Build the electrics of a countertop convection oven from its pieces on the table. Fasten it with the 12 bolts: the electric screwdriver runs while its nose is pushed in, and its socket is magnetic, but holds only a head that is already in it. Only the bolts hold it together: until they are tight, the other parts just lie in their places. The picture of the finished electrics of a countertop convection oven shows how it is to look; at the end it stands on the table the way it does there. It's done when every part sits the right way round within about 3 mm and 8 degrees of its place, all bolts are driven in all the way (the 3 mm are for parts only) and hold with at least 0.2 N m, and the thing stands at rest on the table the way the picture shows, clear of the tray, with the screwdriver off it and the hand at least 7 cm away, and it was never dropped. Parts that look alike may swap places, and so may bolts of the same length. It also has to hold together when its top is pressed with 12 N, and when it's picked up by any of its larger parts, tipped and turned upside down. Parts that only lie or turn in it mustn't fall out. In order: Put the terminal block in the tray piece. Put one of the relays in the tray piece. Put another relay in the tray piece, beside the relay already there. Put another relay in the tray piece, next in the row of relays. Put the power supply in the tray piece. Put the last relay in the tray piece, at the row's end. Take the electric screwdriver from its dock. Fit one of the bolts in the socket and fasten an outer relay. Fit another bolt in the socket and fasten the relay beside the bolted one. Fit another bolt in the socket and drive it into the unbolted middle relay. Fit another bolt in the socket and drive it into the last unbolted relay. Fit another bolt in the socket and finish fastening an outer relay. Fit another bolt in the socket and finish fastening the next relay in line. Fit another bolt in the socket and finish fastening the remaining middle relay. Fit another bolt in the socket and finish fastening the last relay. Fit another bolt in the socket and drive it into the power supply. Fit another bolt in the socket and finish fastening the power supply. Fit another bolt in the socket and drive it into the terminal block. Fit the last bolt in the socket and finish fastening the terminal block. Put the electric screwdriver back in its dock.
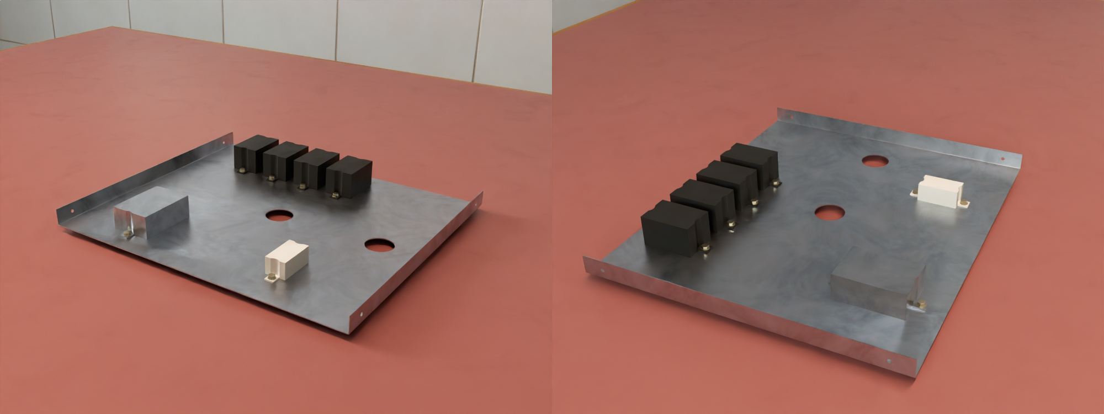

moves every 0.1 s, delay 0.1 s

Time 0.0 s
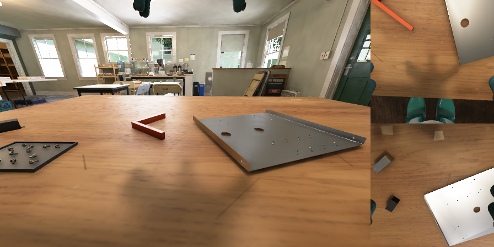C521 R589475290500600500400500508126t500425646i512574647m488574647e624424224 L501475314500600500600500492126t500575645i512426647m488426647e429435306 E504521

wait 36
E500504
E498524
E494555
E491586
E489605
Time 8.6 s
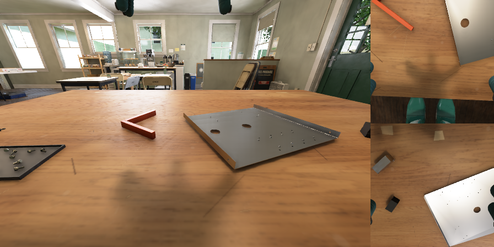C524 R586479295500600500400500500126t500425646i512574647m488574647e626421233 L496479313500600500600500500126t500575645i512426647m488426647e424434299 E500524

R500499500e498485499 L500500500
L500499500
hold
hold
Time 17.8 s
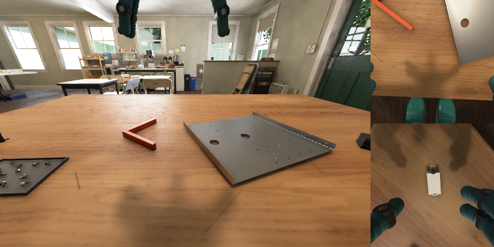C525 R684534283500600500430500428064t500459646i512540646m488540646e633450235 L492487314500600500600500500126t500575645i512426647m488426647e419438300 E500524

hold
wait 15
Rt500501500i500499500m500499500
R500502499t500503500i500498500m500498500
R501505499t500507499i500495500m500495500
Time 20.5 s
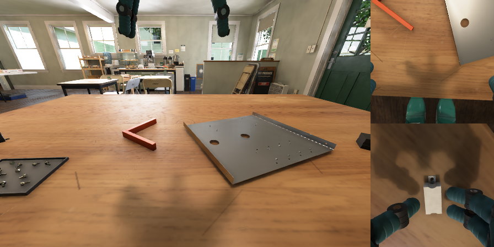C525 R684546282500600500432500427028t500478643i512523645m488523645e634455237 L492487314500600500600500500126t500575645i512426647m488426647e419438300 E500524

R501502500
hold
Rt500501500i500500501m500500501
Rt500510500i500491500m500491500
Rt500512500i500488500m500488500
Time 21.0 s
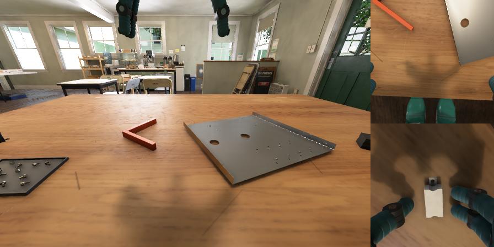C525 R685547282500600500432500427042t500470646i512529647m488529647e634456238 L492487314500600500600500500126t500575645i512426647m488426647e419438300 E500524

Rt500512500i500487500m500487500
Rt500505500
Rt500504499i500497499m500497499
Rt500508497i500496498m500496498
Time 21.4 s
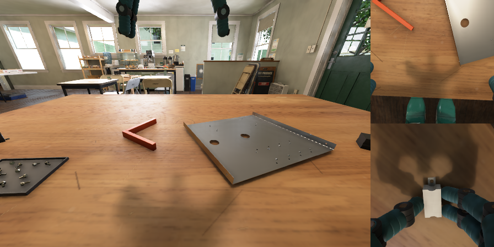C525 R685547282500600500432500427017t500482646i512517647m488517647e634456238 L492487314500600500600500500126t500575645i512426647m488426647e419438300 E500524

Rt500512495i500493497m500493497
hold
Ri500492497m500492497
hold
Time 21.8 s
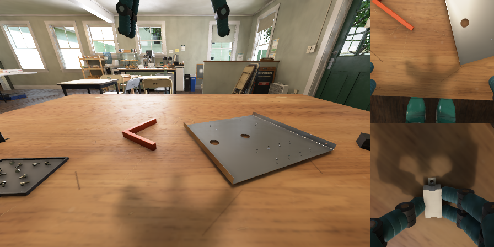C525 R685547282500600500432500427015t500485645i512517646m488517646e634456238 L492487314500600500600500500126t500575645i512426647m488426647e419438300 E500524

Rt500509497
hold
hold
hold
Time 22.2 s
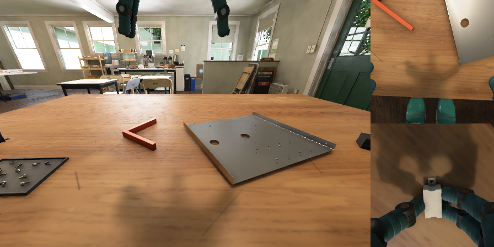C525 R685547282500600500432500427015t500484645i512516646m488516646e634456238 L492487314500600500600500500126t500575645i512426647m488426647e419438300 E500524

Rt500510496
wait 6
R500497500
R499492499
R499484499
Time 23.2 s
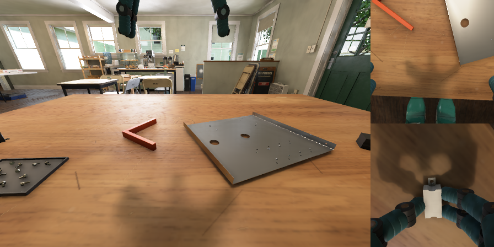C525 R685546282500600500432500427015t500485645i512516646m488516646e634456238 L492487314500600500600500500126t500575645i512426647m488426647e419438300 E500524

R499478500
R494476502
R487476506500501500500
R476483511500502500500
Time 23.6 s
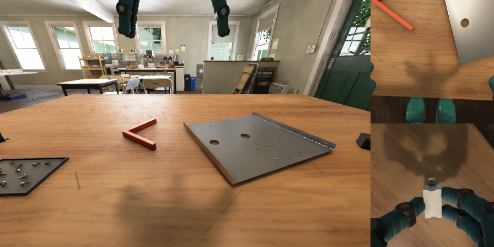C525 R683537283500600500432500427015t500485645i512516646m488516646e633450235 L492487314500600500600500500126t500575645i512426647m488426647e419438300 E500524

R466491515500503500500
R459496518499503501500
R457498520500504501500
R456498521500504500500
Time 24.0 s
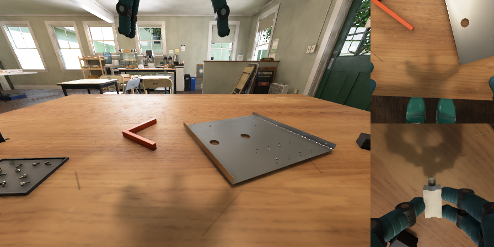C525 R668533290500600500429500430015t500485645i512516646m488516646e632444233 L492487314500600500600500500126t500575645i512426647m488426647e419438300 E500524

R455497520500504500500
R453499520500504501500
R452501521500504501500
R452501521500504500500
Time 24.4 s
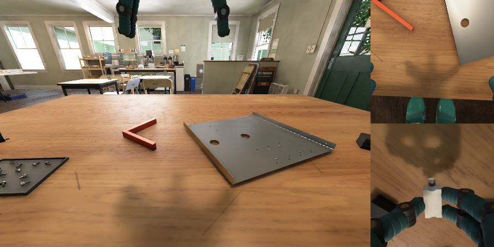C525 R648532299500600500424500435015t500485645i512516646m488516646e631442233 L492487314500600500600500500126t500575645i512426647m488426647e419438300 E500524

R453500520500504500500
R453499520500504501500
R453498521500504501500
R453498522500504500500e500517521
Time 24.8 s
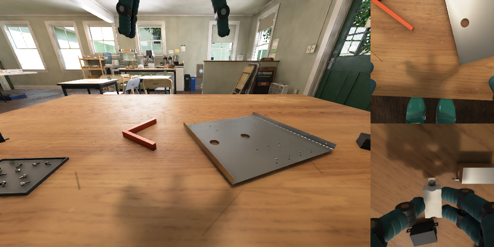C525 R627532308500600500421500439015t500485645i512516646m488516646e632447237 L492487314500600500600500500126t500575645i512426647m488426647e419438300 E500524

R453498522500504500500
R452498521500504501500
R451500519500504501500
R451498519500504500500
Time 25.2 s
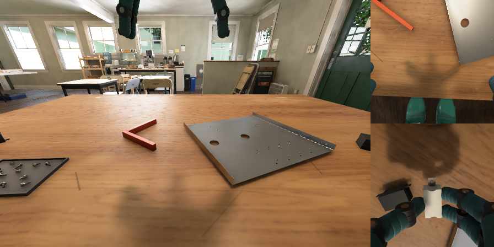C524 R614530316500600499417500444015t500485645i512516646m488516646e639454246 L499485313500600500600500500126t500575645i512426647m488426647e427436298 E500524

R452497518500504500500
R453498520500504500500
R455500522500504500500
R455502521500504500500
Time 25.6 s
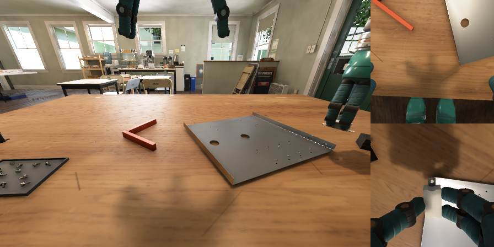C524 R593529325500600500414500449015t500485645i512516646m488516646e634463260 L499485313500600500600500500126t500575645i512426647m488426647e427436298 E500524

R455503520500503500500
R455501520501503500500e473511534
R454499521501504500500
R452497520500504500500
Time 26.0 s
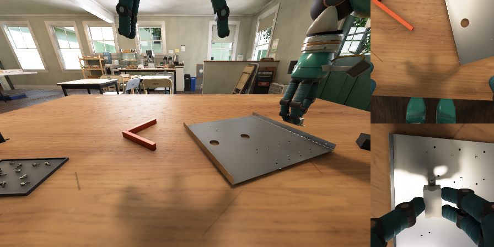C524 R573530334500600500411500454015t500485645i512516646m488516646e624470276 L499485313500600500600500500126t500575645i512426647m488426647e427436298 E500524

R451496518500504500500
R450498518501504500500
R449499519501504501500
R450499520500504500500
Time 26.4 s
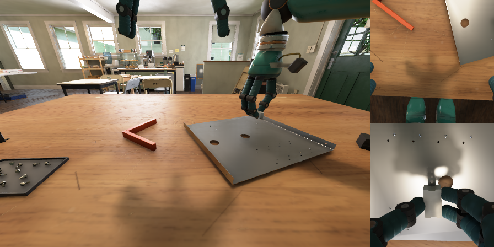C524 R551528342500600500409500459014t500485645i512516646m488516646e608473290 L499485313500600500600500500126t500575645i512426647m488426647e427436298 E500524

R452499521500504500500
R457503519501503500500
R465507515501503500500
R475512510
